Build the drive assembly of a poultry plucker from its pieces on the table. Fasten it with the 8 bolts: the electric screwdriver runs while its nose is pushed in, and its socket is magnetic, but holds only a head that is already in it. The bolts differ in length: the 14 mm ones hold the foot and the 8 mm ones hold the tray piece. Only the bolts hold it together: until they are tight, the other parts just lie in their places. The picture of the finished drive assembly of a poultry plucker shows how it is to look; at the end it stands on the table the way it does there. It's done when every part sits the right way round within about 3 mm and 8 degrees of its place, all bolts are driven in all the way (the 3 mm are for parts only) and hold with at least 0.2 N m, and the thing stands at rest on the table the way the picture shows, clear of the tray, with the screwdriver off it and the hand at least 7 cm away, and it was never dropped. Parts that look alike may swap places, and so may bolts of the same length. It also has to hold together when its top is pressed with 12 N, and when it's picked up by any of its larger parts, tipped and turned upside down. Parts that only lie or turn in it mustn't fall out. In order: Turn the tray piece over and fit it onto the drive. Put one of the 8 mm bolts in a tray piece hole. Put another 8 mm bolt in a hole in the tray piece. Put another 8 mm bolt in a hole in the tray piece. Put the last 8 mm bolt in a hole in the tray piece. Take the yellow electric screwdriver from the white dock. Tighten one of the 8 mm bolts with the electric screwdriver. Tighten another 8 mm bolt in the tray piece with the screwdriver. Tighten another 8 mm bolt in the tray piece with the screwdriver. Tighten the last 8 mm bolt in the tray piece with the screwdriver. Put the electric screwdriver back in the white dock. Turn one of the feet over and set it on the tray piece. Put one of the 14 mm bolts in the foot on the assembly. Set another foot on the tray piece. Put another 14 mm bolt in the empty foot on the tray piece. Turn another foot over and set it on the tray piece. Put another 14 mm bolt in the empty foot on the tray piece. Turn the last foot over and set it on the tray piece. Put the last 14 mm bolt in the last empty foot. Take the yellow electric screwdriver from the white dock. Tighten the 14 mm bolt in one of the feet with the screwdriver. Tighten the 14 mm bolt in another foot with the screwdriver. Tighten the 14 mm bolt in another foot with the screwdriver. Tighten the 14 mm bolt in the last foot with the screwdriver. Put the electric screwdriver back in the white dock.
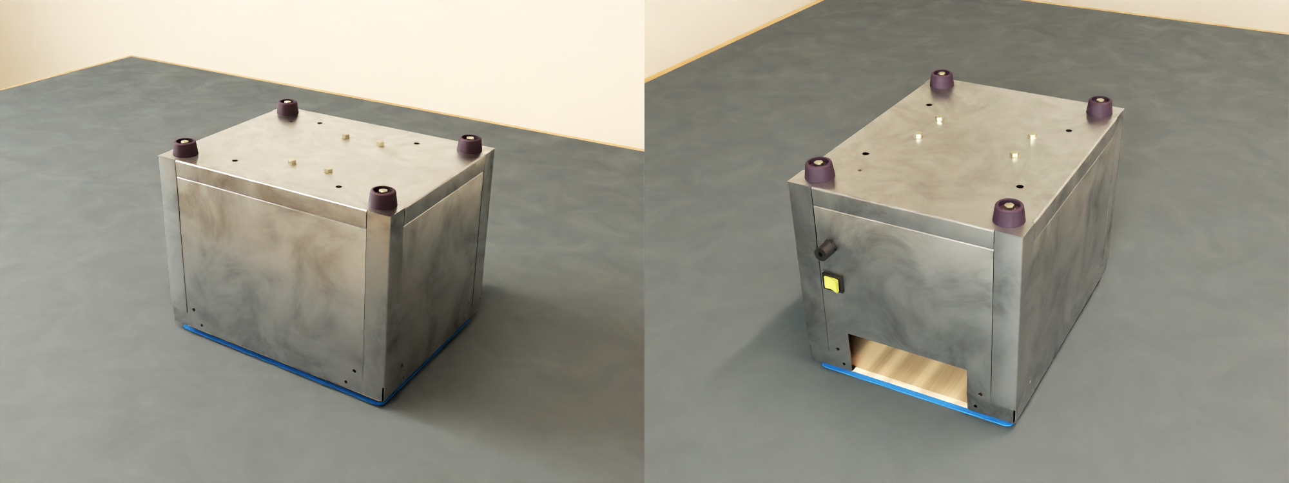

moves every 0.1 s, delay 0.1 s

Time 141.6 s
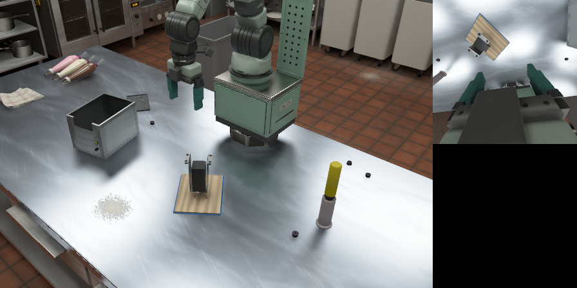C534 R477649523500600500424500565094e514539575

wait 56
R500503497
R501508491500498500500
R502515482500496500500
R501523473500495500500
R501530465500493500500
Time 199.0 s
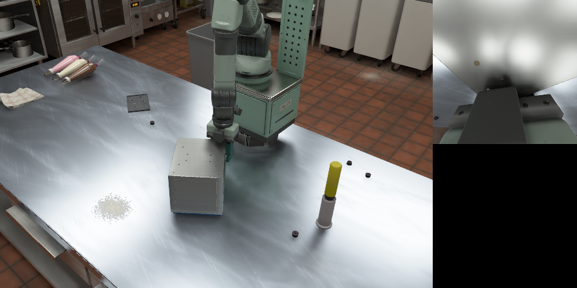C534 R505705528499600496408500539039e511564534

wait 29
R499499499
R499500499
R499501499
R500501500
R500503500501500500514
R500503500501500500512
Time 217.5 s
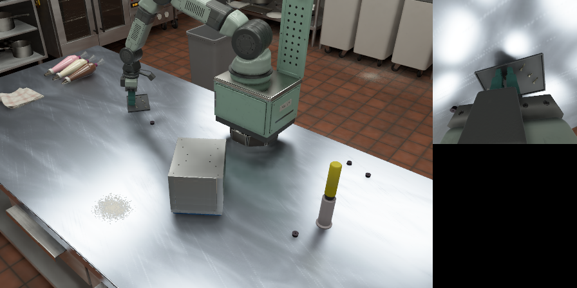C534 R406720650490599499488500599012e454593636

R500502499
R500502499
R500500500
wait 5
R500500500500500500488
hold
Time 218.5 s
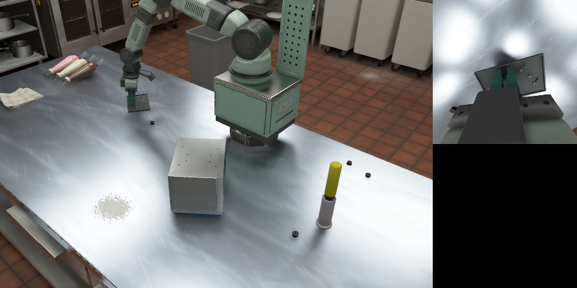C534 R406720650490599499488500599006e454593636

hold
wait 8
R500495499
R500487499
R500479492500497500500
R500475479500493500500
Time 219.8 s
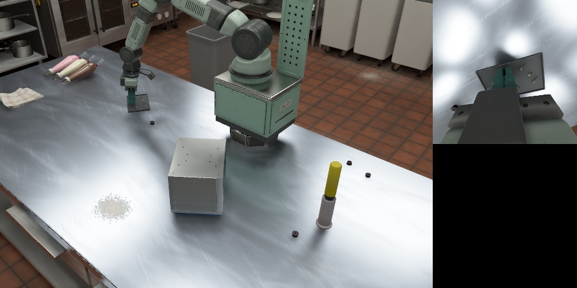C534 R406717649490599499488500599006e455589634

R500475465500488500500
R500481456500485500500
R500486451499483500500
R499489448499482500500
R499489448500483500500
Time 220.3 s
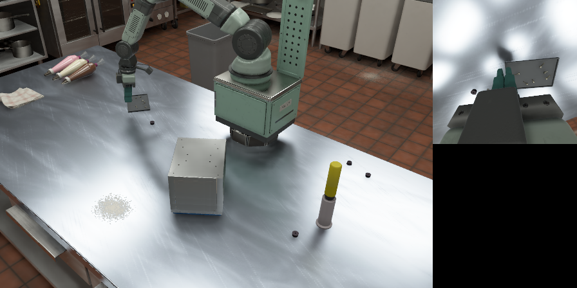C534 R406707631490599496466500594006e457580626

R499489448500483500500
R499488449500482499500
R499488450500482499500
R499488450500482500500
R500488448500482500500
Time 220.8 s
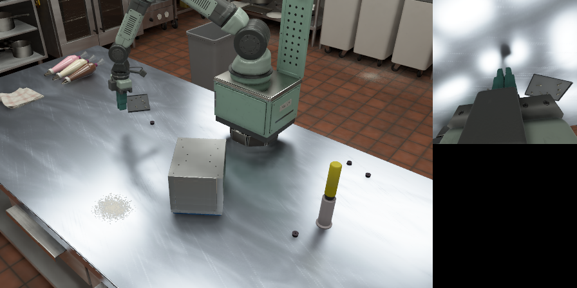C534 R406700600492599493435500576006e457574609

R503488449500482500500
R506488450499482500500
R508487451499482500500
R511487449500481500500
R514487449500481500500
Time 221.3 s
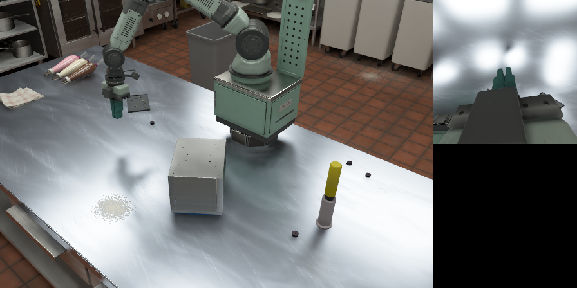C534 R408694576495599491415500553006e458571599

R517488449500480500500
R519490453500480500500
R521490454500480500500
R524489456500480499500
R527490457500480499500
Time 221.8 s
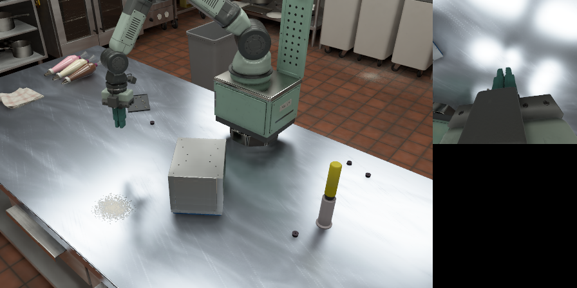C534 R418688550498599490402500519006e462567587

R530491458499480500500
R533491462499479500500
R535490465500479500500
R537490467500481500500
R539491469500481500500
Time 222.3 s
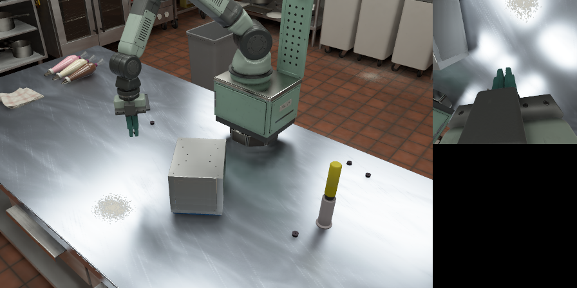C534 R435682529502599490402500480006e467564578

R541491470500481500500
R542492471500480499500
R542494472500481499500
R544495472500481500500
R543494473500482500500
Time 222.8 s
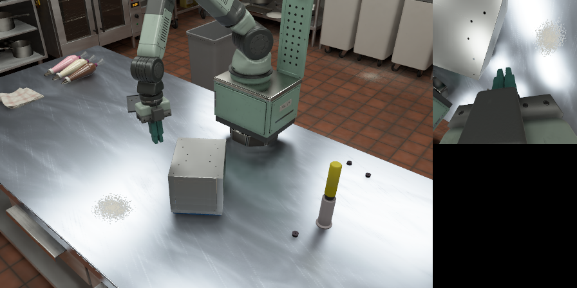C534 R457678513506599491415501447006e474560570

R543493472500482500500
R545492472500481499500
R544492473500481499500
R544492473499480500500
R541499476500482500500
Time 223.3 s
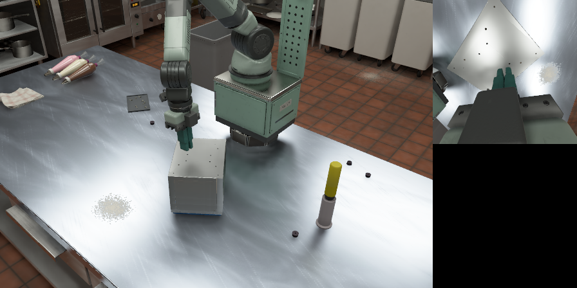C534 R481674499509599494438501421006e481559561

R533511481500485500500
R523519487500490500500
R510521494
R503518498
R500511501e494507497
